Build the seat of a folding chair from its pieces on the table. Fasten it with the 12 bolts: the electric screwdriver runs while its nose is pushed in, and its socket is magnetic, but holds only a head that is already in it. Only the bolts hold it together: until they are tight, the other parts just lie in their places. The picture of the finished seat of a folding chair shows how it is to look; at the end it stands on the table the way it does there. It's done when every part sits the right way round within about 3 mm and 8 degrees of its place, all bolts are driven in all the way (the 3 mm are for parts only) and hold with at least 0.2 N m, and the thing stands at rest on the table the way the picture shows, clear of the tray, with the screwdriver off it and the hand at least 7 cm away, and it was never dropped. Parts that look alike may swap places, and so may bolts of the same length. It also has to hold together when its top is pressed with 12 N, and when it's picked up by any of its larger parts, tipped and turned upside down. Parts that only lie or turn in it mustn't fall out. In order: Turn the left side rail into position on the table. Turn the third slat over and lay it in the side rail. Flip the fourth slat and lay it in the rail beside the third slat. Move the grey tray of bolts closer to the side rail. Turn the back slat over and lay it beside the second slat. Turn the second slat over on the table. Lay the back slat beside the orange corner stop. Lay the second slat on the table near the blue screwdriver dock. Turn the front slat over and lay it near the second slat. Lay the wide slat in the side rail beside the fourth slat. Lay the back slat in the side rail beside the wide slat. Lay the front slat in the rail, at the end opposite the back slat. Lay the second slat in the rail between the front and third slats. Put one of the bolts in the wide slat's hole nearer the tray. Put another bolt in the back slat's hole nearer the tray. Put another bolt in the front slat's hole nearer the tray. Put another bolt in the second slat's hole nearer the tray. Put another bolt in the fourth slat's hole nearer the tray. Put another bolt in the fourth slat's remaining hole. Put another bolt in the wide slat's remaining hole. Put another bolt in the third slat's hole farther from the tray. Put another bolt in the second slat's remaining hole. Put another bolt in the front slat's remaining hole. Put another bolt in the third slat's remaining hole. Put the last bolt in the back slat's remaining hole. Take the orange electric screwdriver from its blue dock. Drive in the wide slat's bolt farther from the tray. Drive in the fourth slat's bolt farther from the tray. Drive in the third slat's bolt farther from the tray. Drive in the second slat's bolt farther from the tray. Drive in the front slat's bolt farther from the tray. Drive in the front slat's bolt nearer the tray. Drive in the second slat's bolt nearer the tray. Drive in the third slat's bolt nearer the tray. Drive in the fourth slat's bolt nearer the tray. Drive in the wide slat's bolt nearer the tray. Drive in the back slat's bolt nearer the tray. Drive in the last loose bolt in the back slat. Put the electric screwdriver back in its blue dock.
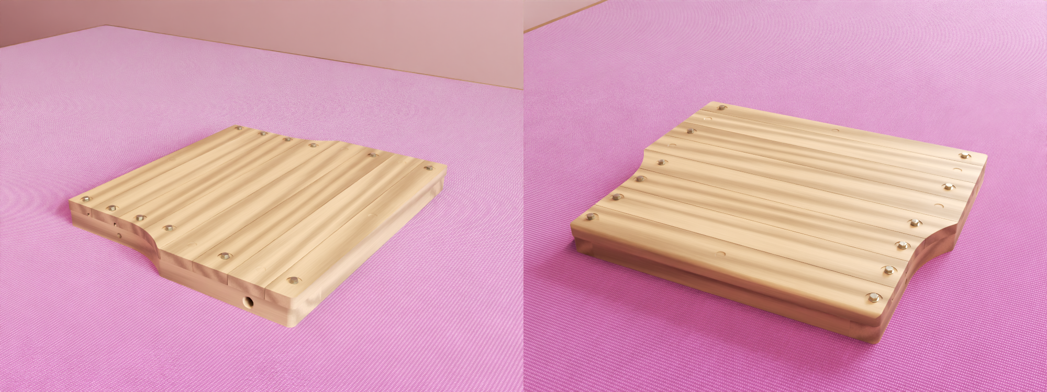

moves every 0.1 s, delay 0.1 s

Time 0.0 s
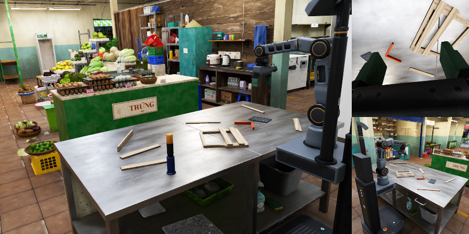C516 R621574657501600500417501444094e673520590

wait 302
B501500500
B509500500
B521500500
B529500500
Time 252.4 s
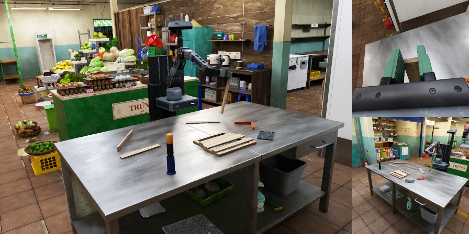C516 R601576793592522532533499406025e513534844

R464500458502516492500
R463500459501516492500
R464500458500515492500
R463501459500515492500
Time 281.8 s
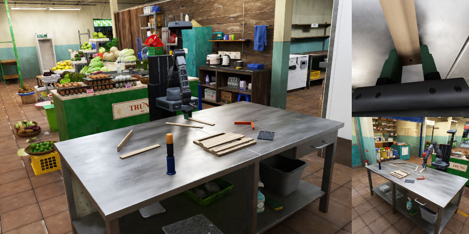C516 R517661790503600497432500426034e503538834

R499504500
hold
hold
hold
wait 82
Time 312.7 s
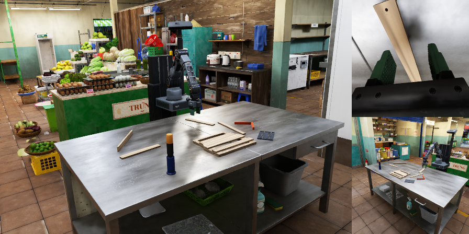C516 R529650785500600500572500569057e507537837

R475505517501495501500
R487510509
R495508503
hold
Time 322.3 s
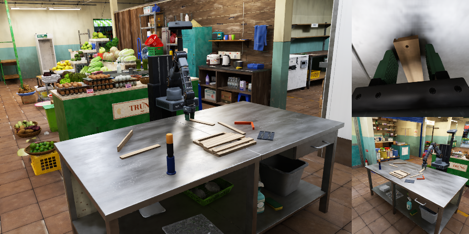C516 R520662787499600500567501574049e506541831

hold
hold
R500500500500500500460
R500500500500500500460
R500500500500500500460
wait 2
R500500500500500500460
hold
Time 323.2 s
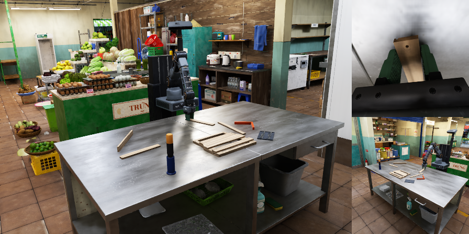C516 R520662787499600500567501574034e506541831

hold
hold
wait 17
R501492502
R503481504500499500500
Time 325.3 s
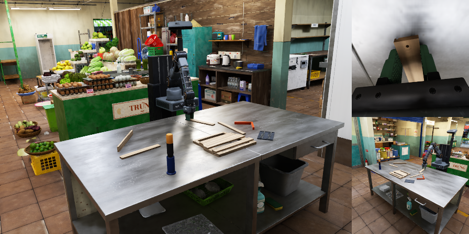C516 R520661787499600500567501574033e506541831

R511473512500495500500
R521470523500491500500
R528471530500488500500
R530474534500487499500
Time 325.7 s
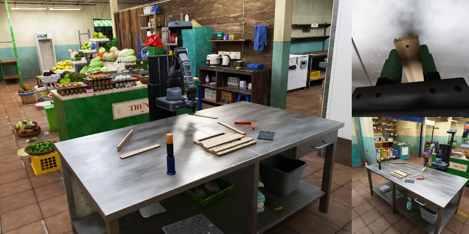C516 R526650794499600499560501580033e506534840

R532476535501487499500
R533477536501487500500
R534477537500486500500
R534477536500486499500
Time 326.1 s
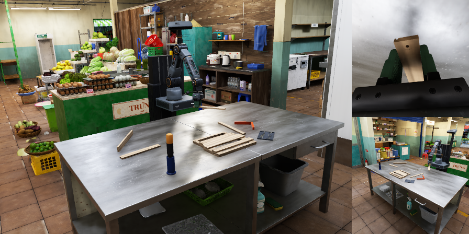C516 R540639810499600499543501590033e507527855

R535477536501487499500
R536478536501487500500
R536477536501487500500
R535477536501486499500
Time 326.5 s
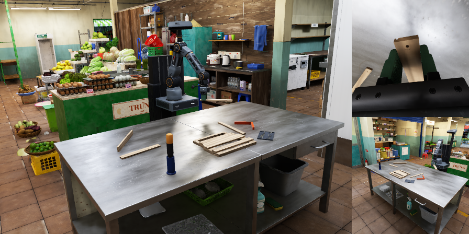C516 R554630826499600499524501597033e507523866

R535477536501486499500
R534478535501487500500
R533478534501487500500
R532477534501487499500
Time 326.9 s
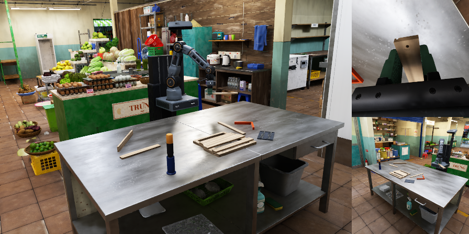C516 R568620841499600499504501600033e506522873

R533476535500487499500
R534476535500486500500
R532478534501487500500
R528481531501489499500
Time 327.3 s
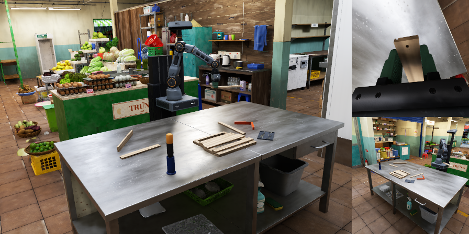C516 R582609856499600499484501599033e508522877

R521485524501491499500
R514490516500494500500
R508495508500497500500
R503498503
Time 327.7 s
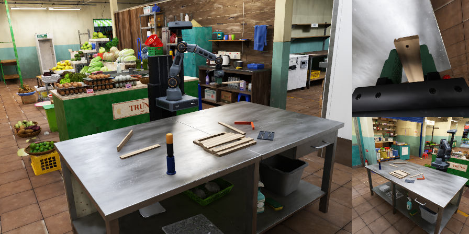C516 R590604866499600499472501596033e512523879

hold
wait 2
B499500500
B490500500
B478500500
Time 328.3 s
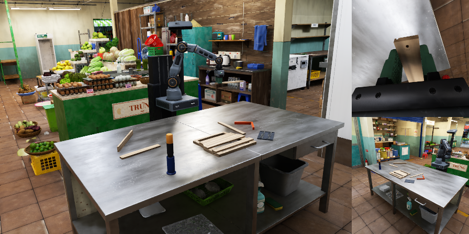C516 R590604866499600499472501596033e512523879

R499499502500500499500 B472500500
R499499501 B479500500
hold
R501500497 B498500495
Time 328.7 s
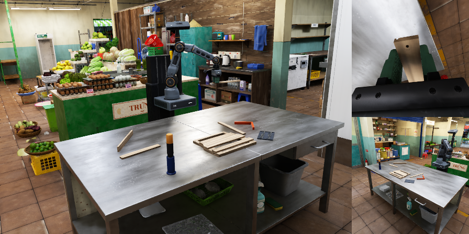C516 R584603875500600499472501596033e507523887

R500500495500501500500 B498500488
R497499492500502500500 B497500480
R496500489500503500500 B496500474
R496500488500503500500 B495500467
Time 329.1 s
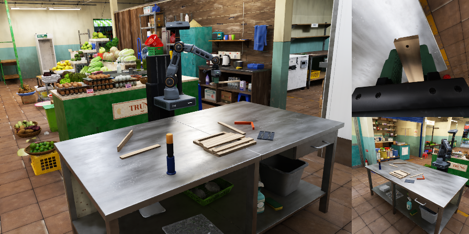C516 R583603870500600499476501597033e505523887

R495500489500503500500 B494500461
R495499489500503500500 B493500455
R495500490500503500500 B492500450
R495500491500503499500 B491500444
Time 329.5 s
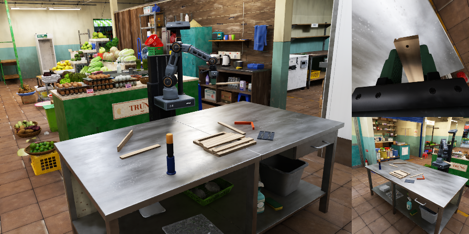C516 R575604856499600499492501600033e501523884

R494500491500502499500 B490501439
R494499492500502500500 B489501434
R494499493500503500500 B489501431
R495500494 B489501427
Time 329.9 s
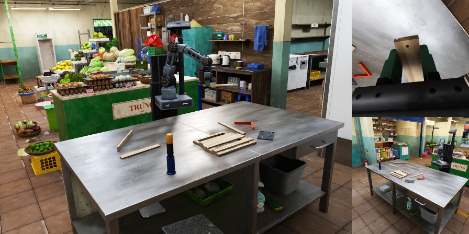C516 R560604839499600500514500599033e494523883

R495500495500502500500 B488501423
R495500496 B487501421
R495500497500501500500 B487501418
R496500497500501500500 B487501416
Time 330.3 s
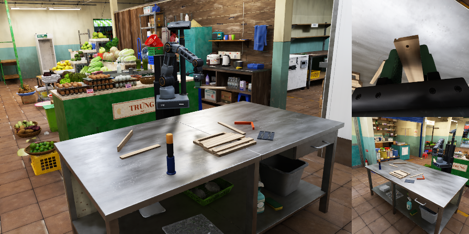C516 R538604824499600500539500592033e486523884

R496500497 B486501415
R497499499499501500500 B486501414
B486501415
B487501415
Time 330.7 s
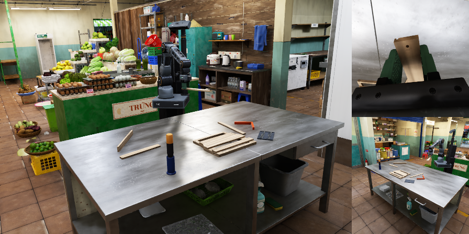C516 R512604816499600500562501578033e478523887

B487501416
R501500500 B487501418
R502500500 B487501420
R504500500500499500500 B488501423
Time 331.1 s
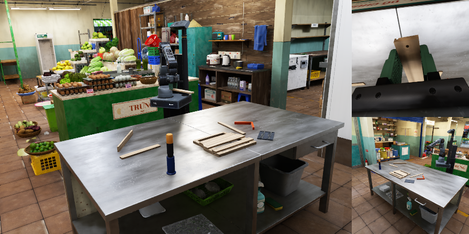C516 R486604815499600500580501560033e471522892

R505500500 B488501427
R506500500500498500500 B489501431
R507499500 B490501436
R507500499500498499500 B490501440
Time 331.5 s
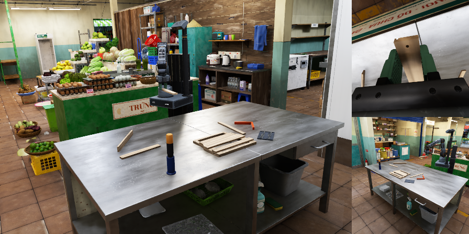C516 R466604819499600500590501543033e467523898

R507500499500498499500 B491501445
R509500498500498500500 B492501451
R509500497500498500500 B493501457
R510500497500497500500 B494501463
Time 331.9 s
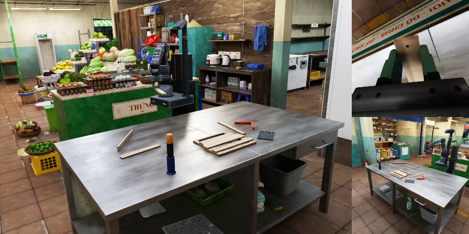C516 R453604824499600501596500530033e465523902

R510499497499497500500 B495501468
R510499497499497500500 B496501475
R511500497500497500500 B497501482
R512500496500497500500 B498501489
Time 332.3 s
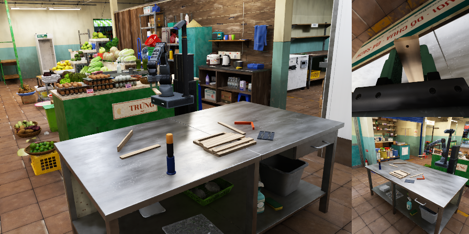C516 R448604827499600500597501524033e465523905

R512500495500497500500
R511499497500497500500 B502501499
R508500498 B507501500
R504500498 B511501500
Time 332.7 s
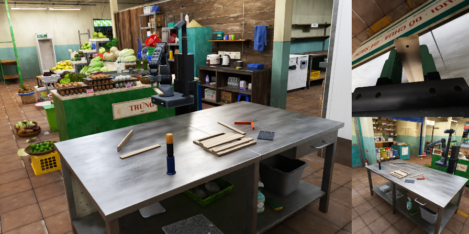C516 R452604827499600501596501527033e466523904

R501500499500499499500 B515500499
B519500497
R498500500 B524500497
R498500500500501500500 B528500497
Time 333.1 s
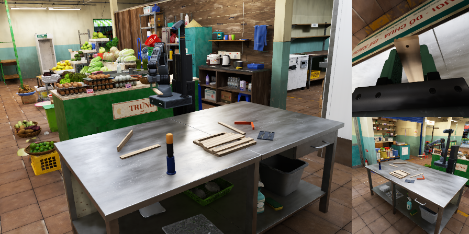C516 R448604823499600501596500529033e461523901

B532500497
B536500496
R499500500 B540500496
B543500497
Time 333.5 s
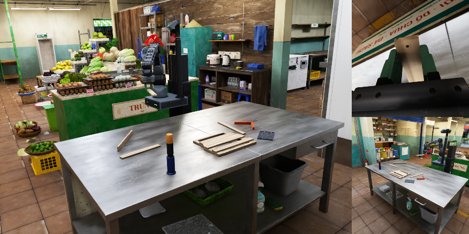C516 R437604815499600501596500528033e449523893

B547500497
B551500497
R499500500 B554499497
B556499497
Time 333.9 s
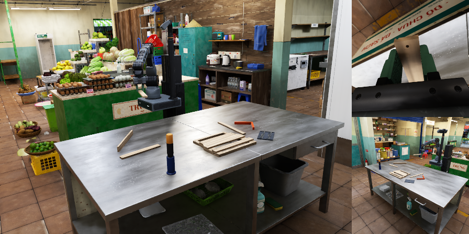C516 R420604804499600501596500528033e432523882

B560499498
R500500500 B563499500
R501500499 B565499500
R502500500499499500500 B567500501
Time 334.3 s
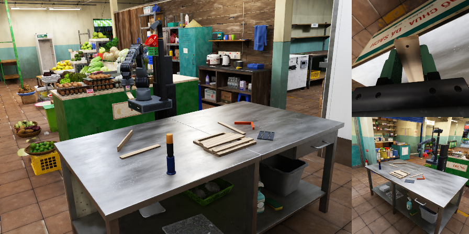C516 R397604791499600501596500527033e411523868

R501500499 B569500501
B571500501
B572500500
B573500500
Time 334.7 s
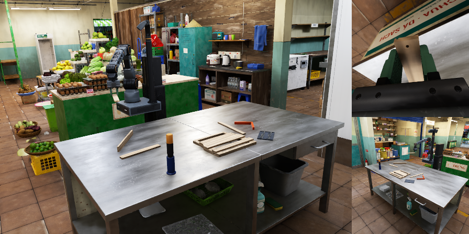C516 R373604774499600500596501528033e386523852

B575500500
B576500500
B575500500
B576500500
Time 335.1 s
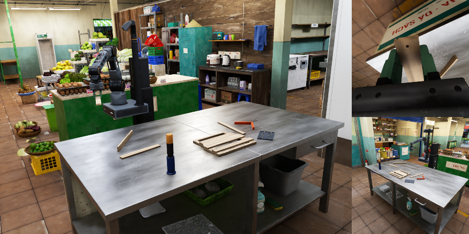C516 R346604757499600500596501528033e359523835

B575500500
B576500500
B575500500
B575500501
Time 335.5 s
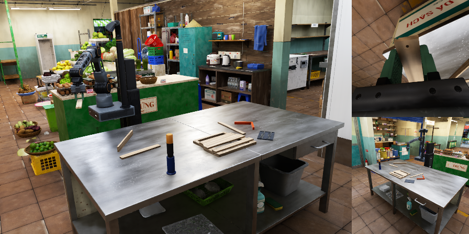C516 R318604739499600500596501528033e331523817

B573500501
B572500500
B570500500
B568500500
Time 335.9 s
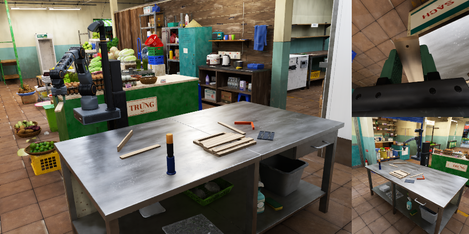C516 R292604721499600500596501528033e304523800

B566500500
B564500500
B562500500
B558500500
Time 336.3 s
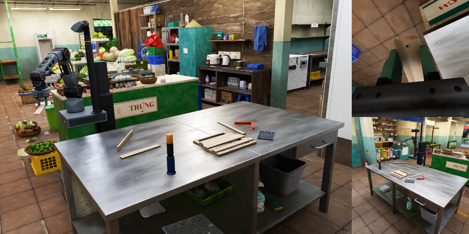C516 R267604705499600500596501528033e280523784

B555500500
B553500500
B550500500
B546500500
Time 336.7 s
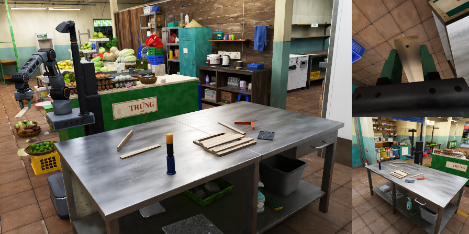C516 R247604692499600500596501528033e259523770

B542500500
B539500500
B535500501
B530500500
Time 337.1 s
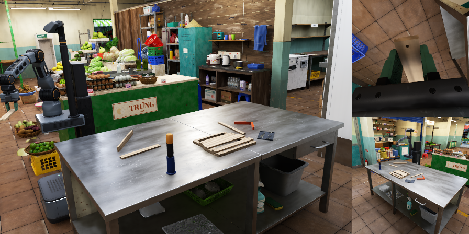C516 R231604682499600500596501528033e244523760

B526500500
B523500500
B519500500
B514500500
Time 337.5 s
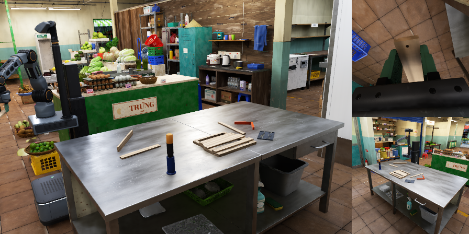C516 R221604675499600500596501528033e234523754

B509500500
B505500501
B502500502
R502500500 B504500507
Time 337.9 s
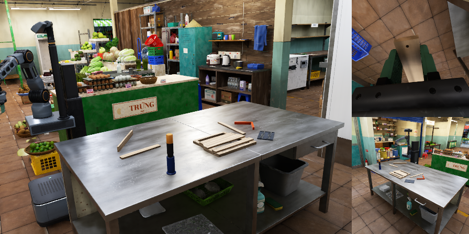C516 R217604673499600500596501528033e230523751

R505500499500499500500 B510500514
R508500497500497500500 B516500521
R510500497500497500500 B521500527
R511499498500497500500 B526501534
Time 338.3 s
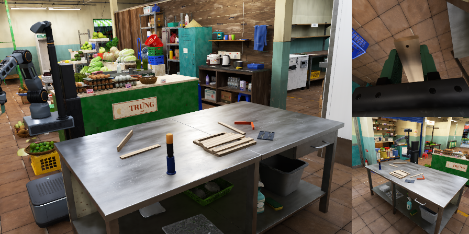C516 R220604669499600500594501534033e228523748

R511500498500497500500 B531501540
R511500498500497500500 B536501545
R509500499500498499500 B541502551
R510500500500497499500 B545502558
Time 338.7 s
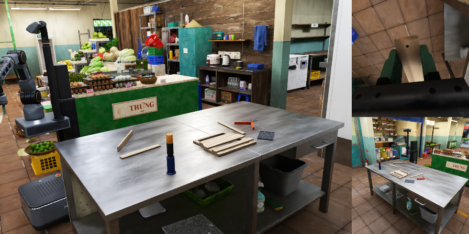C516 R227604659499600500588501548033e223523738

R510500500500497500500 B548503561
R508500501500498500500 B552503566
R507500501500498500500 B556504569
R507500502 B559504572
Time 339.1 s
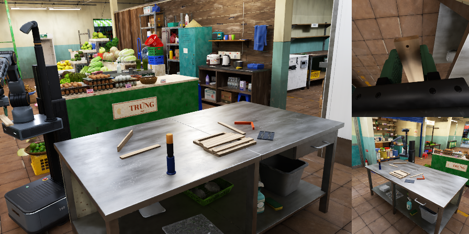C516 R238604646499600500575501566033e216523722

R506500502500498500500 B561504576
R505500502 B563505579
R505499502500498500500 B565505582
R505500502 B566505583
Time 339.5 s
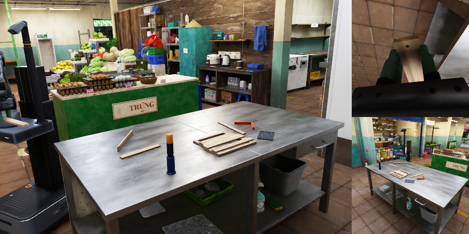C516 R252604633499600500555501583033e211523700

R503500501 B567505583
R502500501 B567506584
B567506584
B567506583
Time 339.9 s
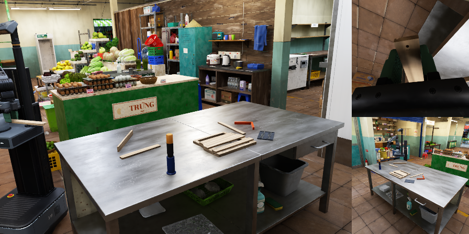C516 R268604621499600500531501595033e211523675

R500500499 B566505580
R499500499500500499500 B564505579
R499499498 B562505578
R499499498 B560505575
